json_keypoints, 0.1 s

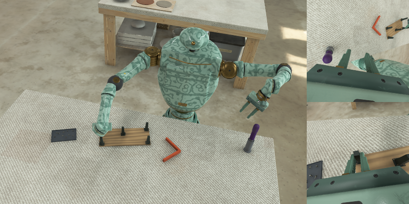R 468 -448 61, -71 -24 -66, -31 95 0, 15. L 388 357 306, 15 -44 -89, -33 -87 37, 42. Base. Camera 1770 53 1441, -75 -12 -65, -21 98 7
{"right": {"points": [553.6, -419.9, 139.9, 473.3, -464.6, 60.8, 462.4, -431.6, 60.9]}, "left": {"points": [369.7, 409.1, 412.6, 377.4, 329.7, 317.8, 398.1, 383.3, 294.8]}, "base": [0.0, 0.0, 0.000]}

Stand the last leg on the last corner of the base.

{"right": {"points": [553.1, -426.4, 134.4, 470.6, -464.5, 55.4, 464.3, -445.6, 55.4]}, "left": {"points": [369.7, 409.5, 412.4, 377.4, 330.1, 317.6, 398.1, 383.8, 294.6]}}
